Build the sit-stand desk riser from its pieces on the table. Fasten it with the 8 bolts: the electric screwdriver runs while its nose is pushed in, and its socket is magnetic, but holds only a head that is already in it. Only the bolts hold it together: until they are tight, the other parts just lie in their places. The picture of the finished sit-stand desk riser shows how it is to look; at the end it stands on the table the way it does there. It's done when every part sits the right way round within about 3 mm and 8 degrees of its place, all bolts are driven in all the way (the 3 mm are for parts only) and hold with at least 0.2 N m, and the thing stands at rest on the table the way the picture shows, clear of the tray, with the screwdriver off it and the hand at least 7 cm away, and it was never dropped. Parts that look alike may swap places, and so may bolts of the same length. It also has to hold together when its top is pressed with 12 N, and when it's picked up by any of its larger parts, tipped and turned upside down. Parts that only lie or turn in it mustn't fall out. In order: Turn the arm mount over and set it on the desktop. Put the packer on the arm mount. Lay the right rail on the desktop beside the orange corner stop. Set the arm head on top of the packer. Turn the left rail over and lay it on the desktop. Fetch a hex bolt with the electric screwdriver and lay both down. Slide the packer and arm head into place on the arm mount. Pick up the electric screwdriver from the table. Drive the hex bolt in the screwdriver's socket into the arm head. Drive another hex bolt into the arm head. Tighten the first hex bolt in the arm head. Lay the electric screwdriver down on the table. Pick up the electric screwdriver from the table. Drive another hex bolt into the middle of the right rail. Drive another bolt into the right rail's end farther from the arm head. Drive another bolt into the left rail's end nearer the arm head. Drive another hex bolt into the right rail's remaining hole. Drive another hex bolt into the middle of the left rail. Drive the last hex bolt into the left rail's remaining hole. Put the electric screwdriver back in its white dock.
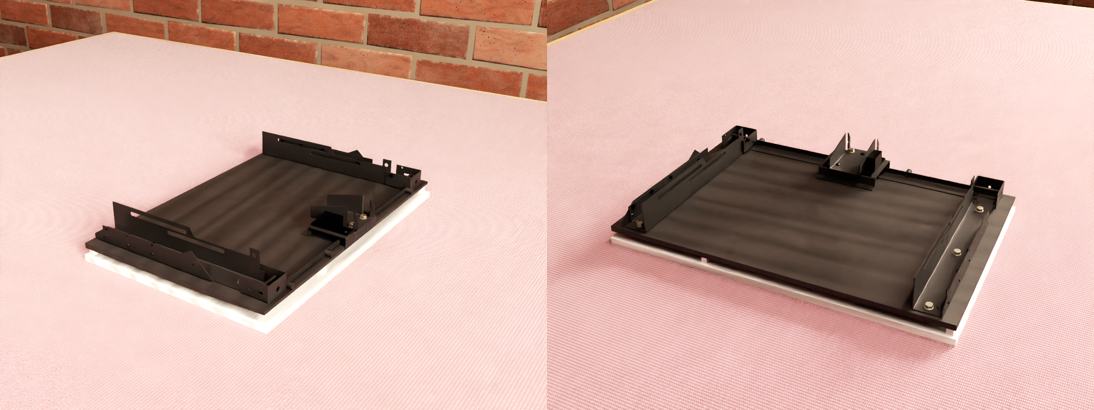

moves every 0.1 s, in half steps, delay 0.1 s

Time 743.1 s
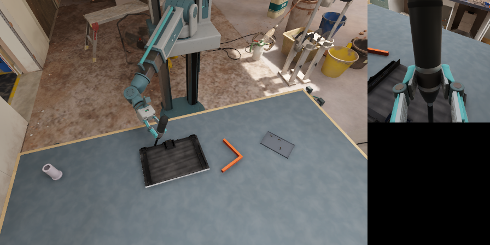C552 R476677376559523423428473436034e446659440

R638500533504476546500
R636500531504474546500
R636500533506472546500
R632500534506470544500
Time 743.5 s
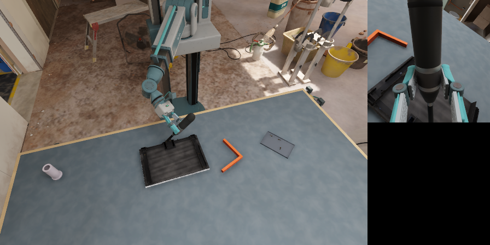C552 R500679382560543433449457426034e469648442

R632500532506470542500
R631498528506468542500
R633498528506466540500
R633498528506464540500
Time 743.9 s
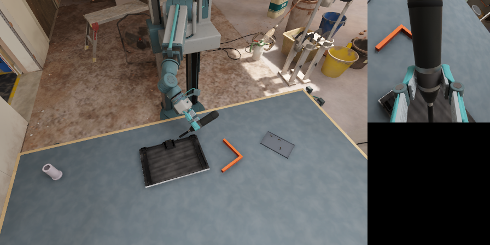C552 R519680386559558443470451418034e482642442

R631504530507464537500
R627506531507462535500
R626512531509462533500
R626516531508460531500
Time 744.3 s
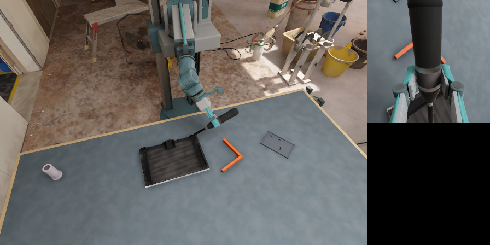C552 R539681392555572457497451413034e501636439

R630522532508460531500
R634526532508460529500
R635532529510458529500
R635536527512458527500
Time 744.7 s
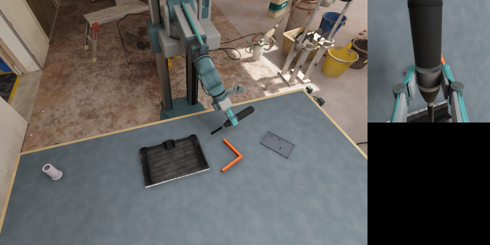C552 R559686397549583472524456413034e520634435

R631538528514458524500
R627540531513456522500
R626538535513456520500
R626538535515454520500
